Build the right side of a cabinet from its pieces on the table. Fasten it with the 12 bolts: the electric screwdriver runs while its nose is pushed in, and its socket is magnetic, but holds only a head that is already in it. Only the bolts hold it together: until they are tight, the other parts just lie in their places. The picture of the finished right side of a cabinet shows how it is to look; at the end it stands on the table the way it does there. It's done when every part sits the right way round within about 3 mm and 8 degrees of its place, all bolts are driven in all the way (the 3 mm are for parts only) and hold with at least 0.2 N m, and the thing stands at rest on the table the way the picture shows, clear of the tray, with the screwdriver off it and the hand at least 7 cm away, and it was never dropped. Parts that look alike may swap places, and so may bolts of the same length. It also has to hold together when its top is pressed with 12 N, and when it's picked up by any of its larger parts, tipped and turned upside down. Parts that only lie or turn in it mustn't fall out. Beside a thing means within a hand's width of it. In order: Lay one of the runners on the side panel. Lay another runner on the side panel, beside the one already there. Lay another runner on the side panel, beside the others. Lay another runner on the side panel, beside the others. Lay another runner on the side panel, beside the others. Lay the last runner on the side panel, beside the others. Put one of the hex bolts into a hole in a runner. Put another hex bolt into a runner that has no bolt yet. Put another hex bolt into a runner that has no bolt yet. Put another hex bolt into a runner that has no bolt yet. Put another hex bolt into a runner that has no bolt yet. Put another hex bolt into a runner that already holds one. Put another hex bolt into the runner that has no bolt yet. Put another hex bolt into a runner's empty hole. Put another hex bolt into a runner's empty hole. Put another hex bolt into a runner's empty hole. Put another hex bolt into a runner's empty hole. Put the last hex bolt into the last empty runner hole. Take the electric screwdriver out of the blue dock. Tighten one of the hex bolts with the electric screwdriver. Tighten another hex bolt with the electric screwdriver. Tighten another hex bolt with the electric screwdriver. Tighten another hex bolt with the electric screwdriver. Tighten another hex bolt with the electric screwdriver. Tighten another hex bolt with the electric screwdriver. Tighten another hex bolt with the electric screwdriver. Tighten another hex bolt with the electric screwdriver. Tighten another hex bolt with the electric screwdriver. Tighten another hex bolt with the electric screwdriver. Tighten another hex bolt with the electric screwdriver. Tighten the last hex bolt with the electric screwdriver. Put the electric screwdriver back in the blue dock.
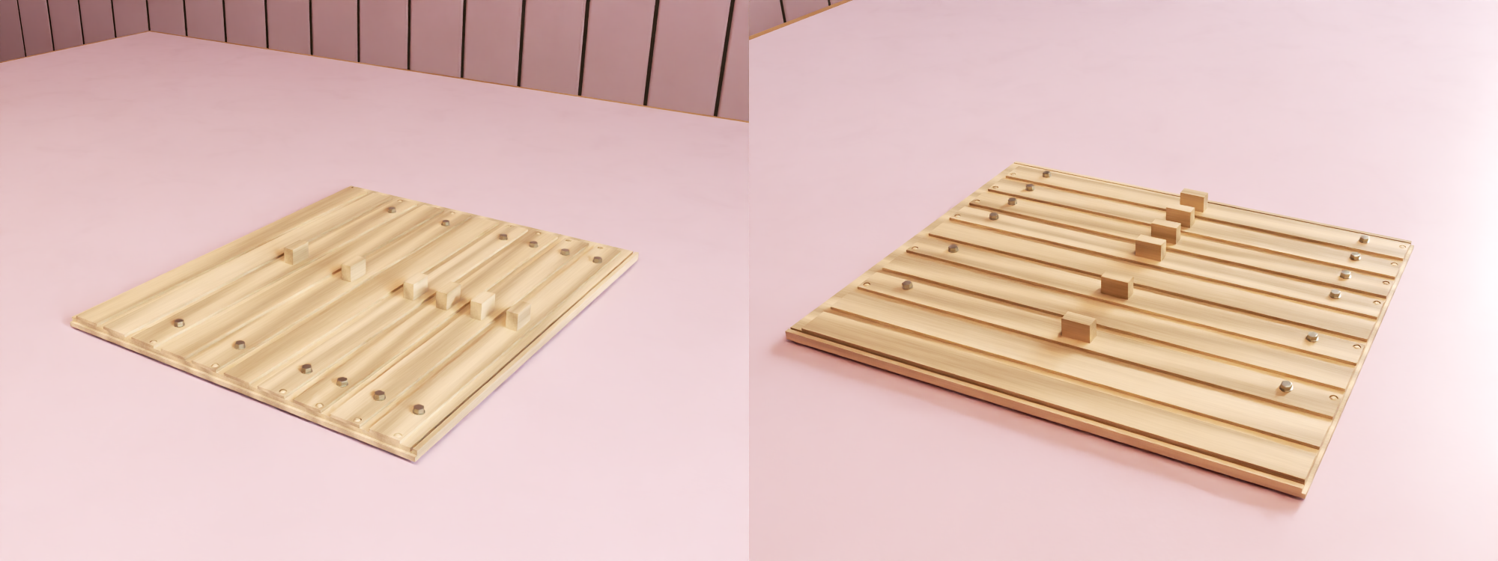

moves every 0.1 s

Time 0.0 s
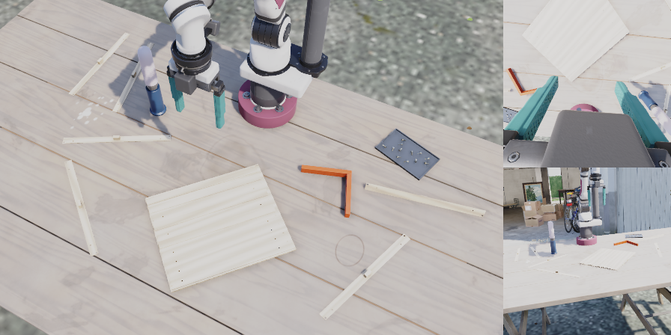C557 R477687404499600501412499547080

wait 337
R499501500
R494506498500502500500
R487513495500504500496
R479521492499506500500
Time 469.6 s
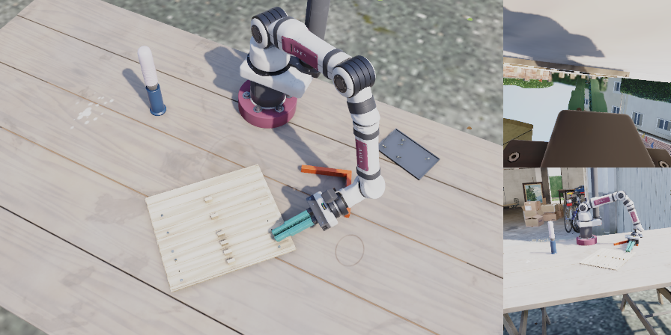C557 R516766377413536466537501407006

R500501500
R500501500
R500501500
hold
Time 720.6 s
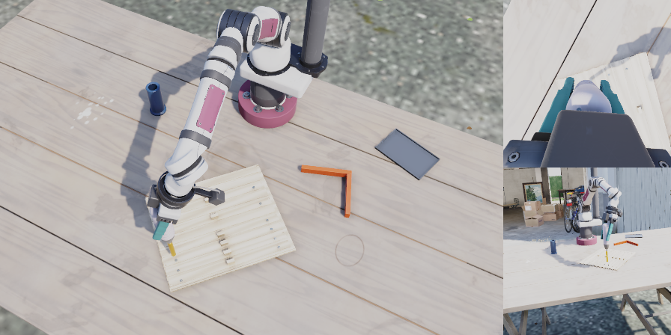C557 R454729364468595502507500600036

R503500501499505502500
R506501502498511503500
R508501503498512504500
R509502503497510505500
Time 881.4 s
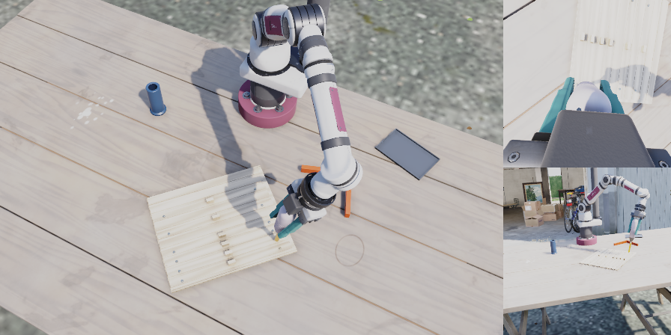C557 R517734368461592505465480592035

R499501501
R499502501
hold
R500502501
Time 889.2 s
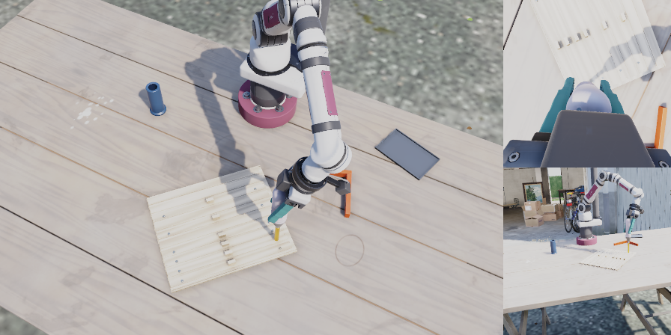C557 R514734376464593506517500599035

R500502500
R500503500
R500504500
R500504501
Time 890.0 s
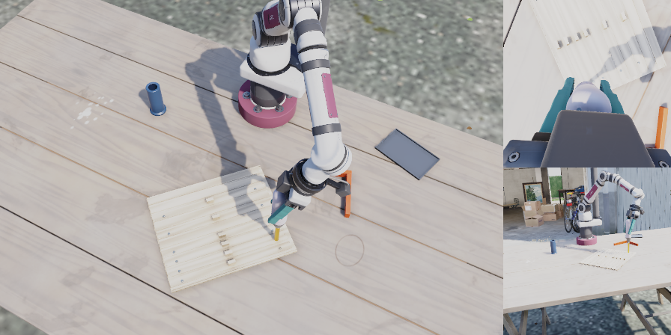C557 R514735376464593506517500599035

R499503501
hold
hold
R500503500
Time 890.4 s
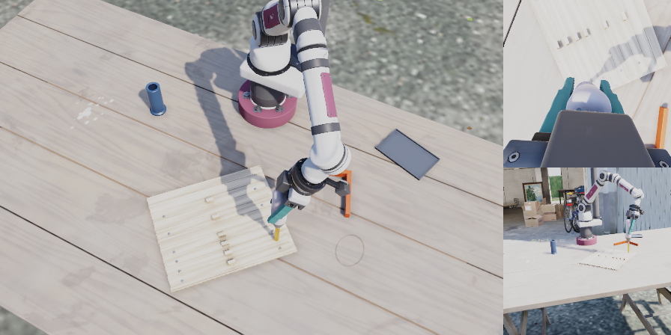C557 R514735376464593506517500599035

R499504500
hold
hold
R500504501500500500500
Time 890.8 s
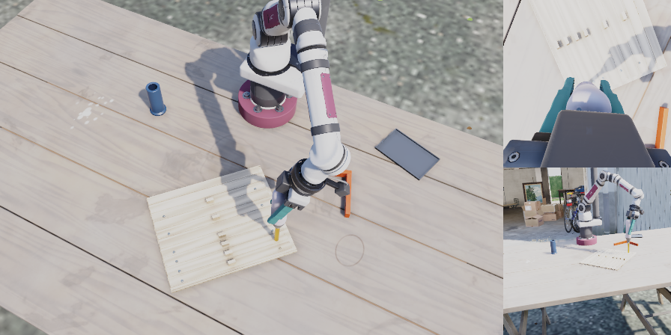C557 R514735376464593506516500599035

hold
hold
hold
hold
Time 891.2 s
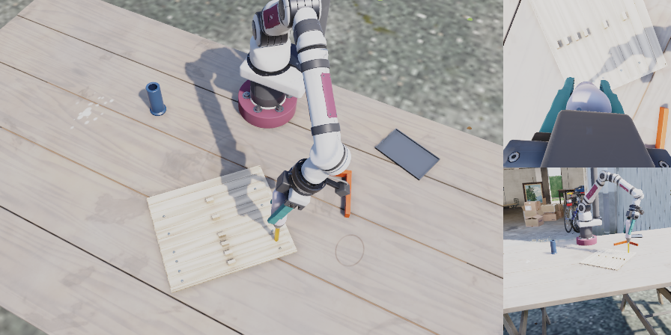C557 R514736376464593506516500599035

R500504501
hold
R500504500
hold
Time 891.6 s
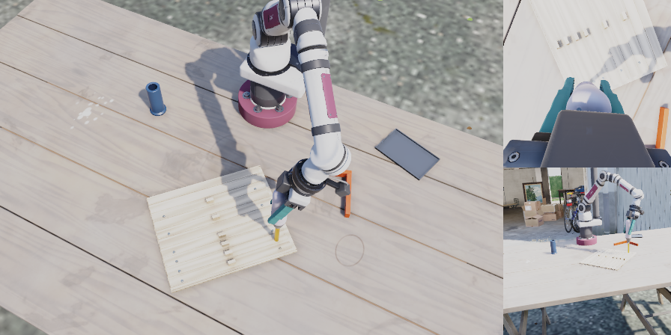C557 R514736376464593506516500599035

hold
hold
hold
hold
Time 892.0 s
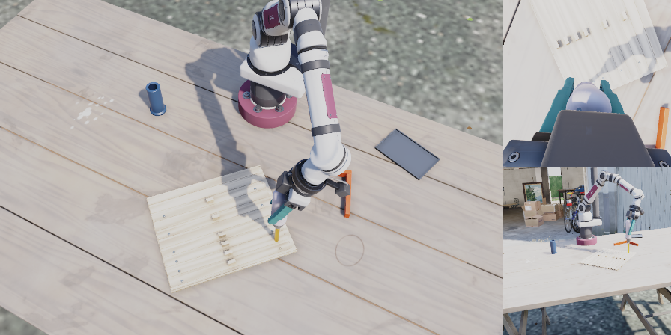C557 R514736376464593506516500599035

hold
hold
hold
hold
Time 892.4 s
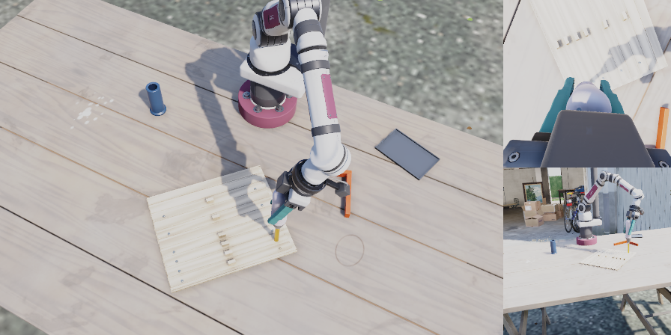C557 R514736376464593506516500599035

hold
hold
hold
hold
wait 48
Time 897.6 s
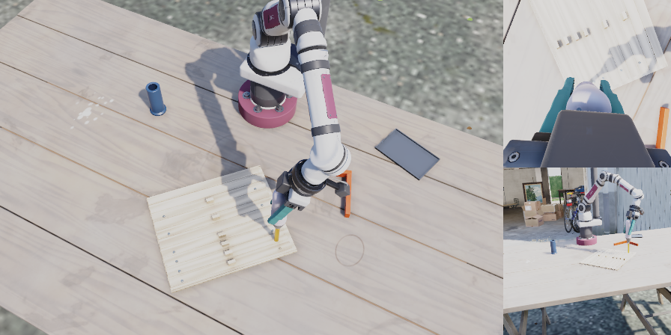C557 R514736376464593506516500599035

hold
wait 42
R496501501500500497500
R492498502499500494500
R489498502499500492500
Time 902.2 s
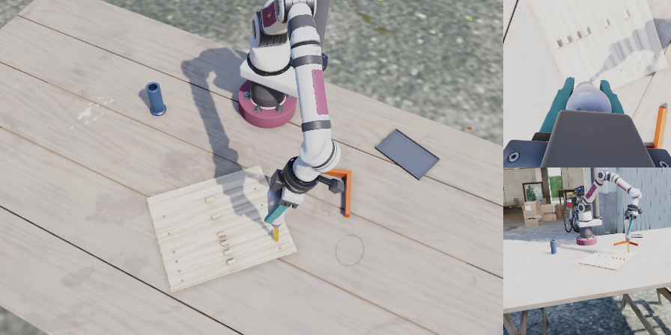C557 R512735377471595504516500599035

R487500502499500491500
R486502502499500490500
R486502503498500491500
R487503503498501492500
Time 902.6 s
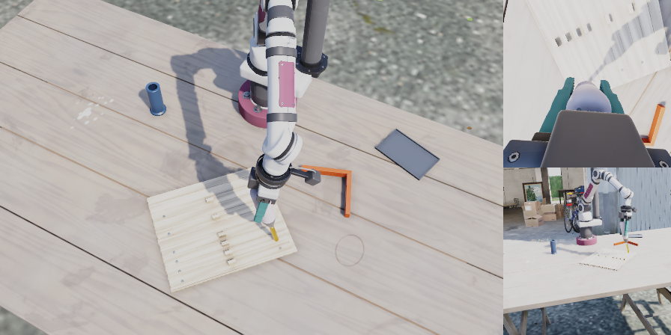C557 R506737378489599501516501599035

R487503502499500492500
R488504502499500492500
R488504503499500492500
R489505503499500493500
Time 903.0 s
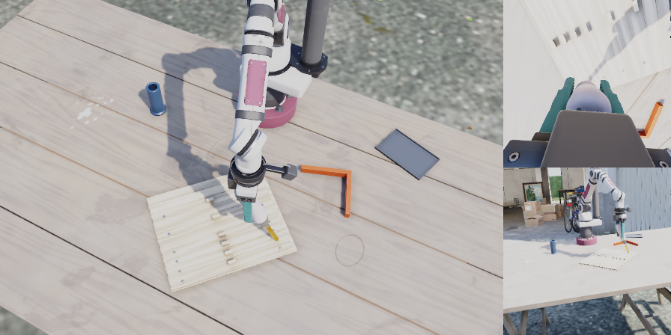C557 R502738378503600499516500599035

R491505502500500494500
R494501501501501498500
R497496500501502501500
R503489498501501505500
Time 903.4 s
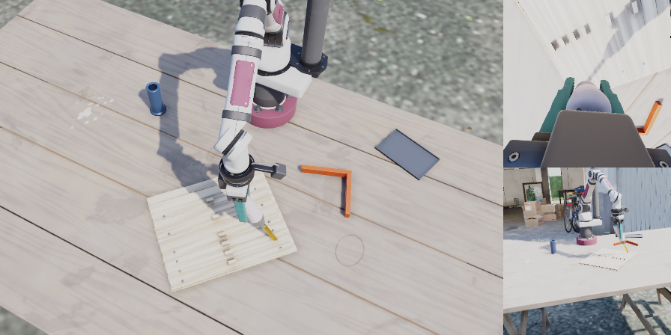C557 R499738379508600499518499598035

R510484496502500510500
R519483492503500515500
R527482488503500519500
R531484487503500520500
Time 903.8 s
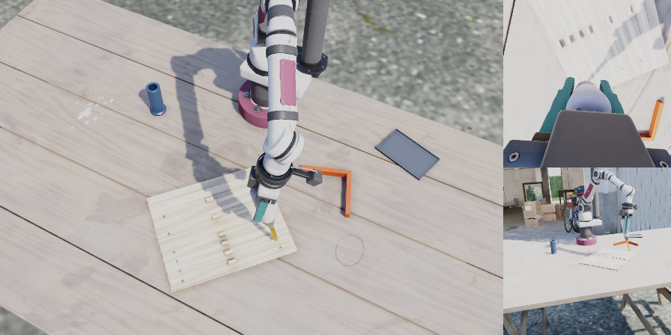C557 R507732376486599503518499598035

R531488487503500518500
R523494491502500513500
R513498495501500508500
R506499498500500504500
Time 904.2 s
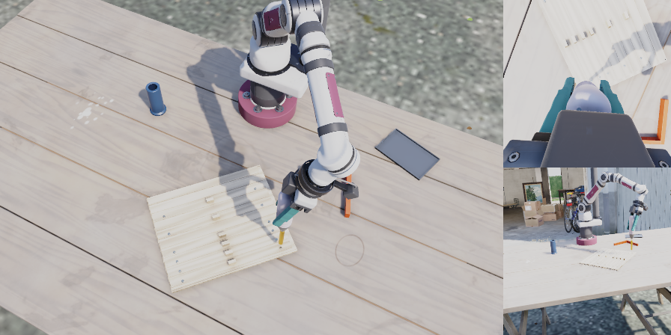C557 R517729371464593507519500598035

hold
hold
hold
hold
R500499500500500499500
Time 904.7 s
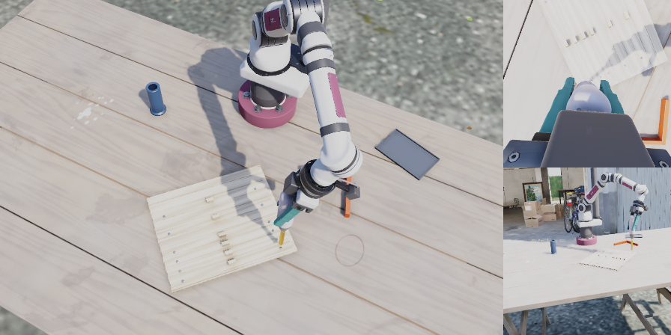C557 R517729371464593506519500598035

hold
hold
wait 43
R500502499
R500506498
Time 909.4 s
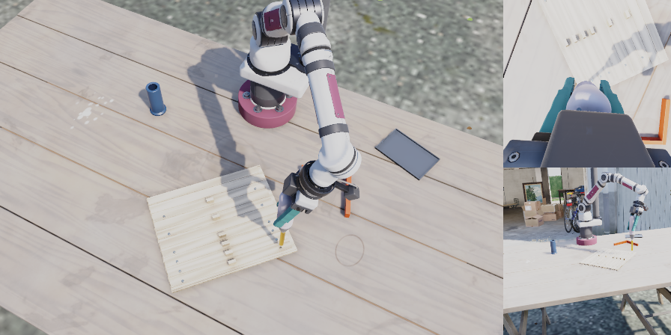C557 R517730371465593506519500598035

R500507499
R499506500
R500504500
R501502500
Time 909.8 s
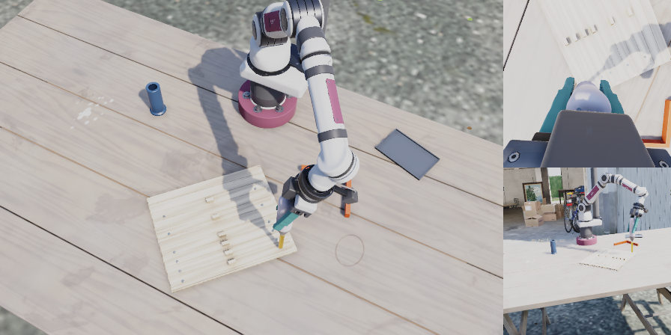C557 R517733371465593506519500598035

R501502500
R500502500
R500501500
R500501500
R500502500
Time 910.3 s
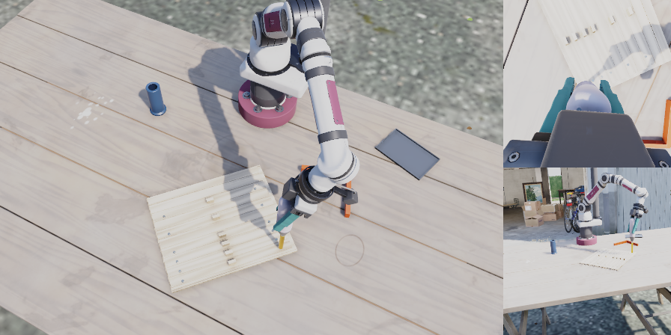C557 R517733371465593506519500598035

R499502499
R499503499
R500504500
R500505500
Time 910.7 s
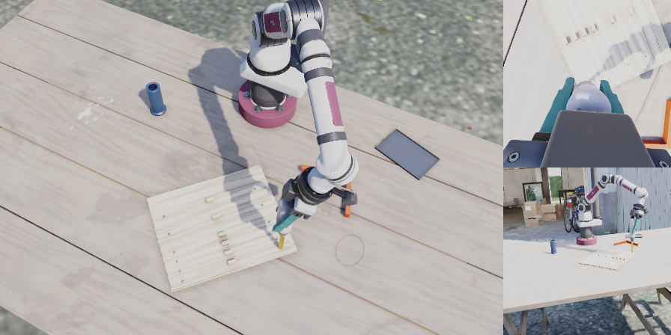C557 R517734371465593507519500598035

R499505500
hold
R500503500
R500503500
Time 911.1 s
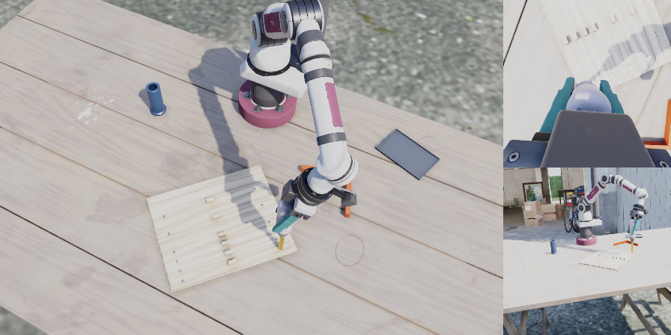C557 R517735370465593506518500598035

hold
R500503500
hold
R500503500
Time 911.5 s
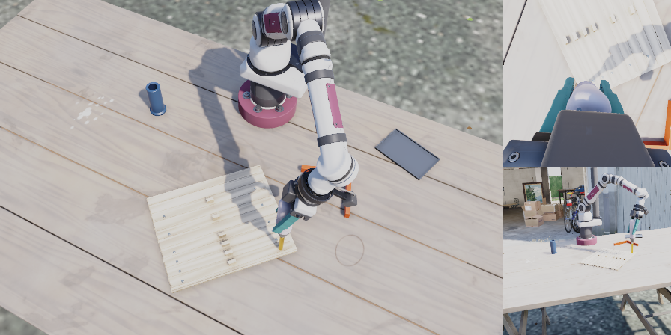C557 R517735370465593506518500598035

hold
R500503500
hold
hold
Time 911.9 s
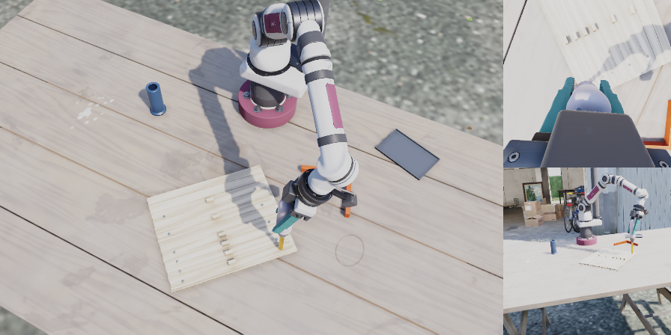C557 R517735370465593507518500598035

hold
R500503500
hold
R500503501
